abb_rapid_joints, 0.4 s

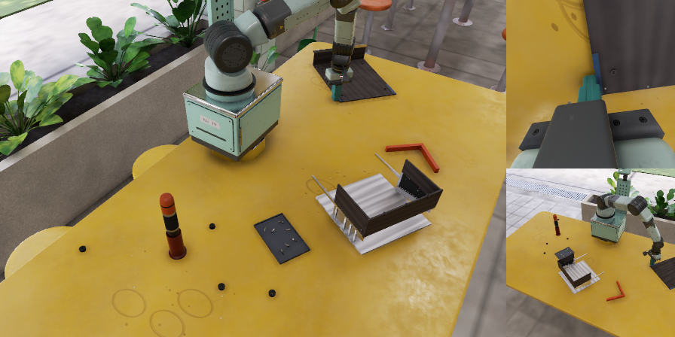R joints -56 65 23 94 -44 30 -34, 158 451 14, 0 0 -100, 65 76 0, 0. Camera 673 -879 911, -42 60 -68, 82 57 0
MoveAbsJ [-55.7,64.9,22.8,94.1,-44.1,30.3,-33.8], vmax, fine, tool0;
g_MoveTo 0.0;

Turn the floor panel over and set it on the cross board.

MoveAbsJ [-54.9,65.6,23.4,92.6,-44.2,31.4,-35.7], vmax, fine, tool0;
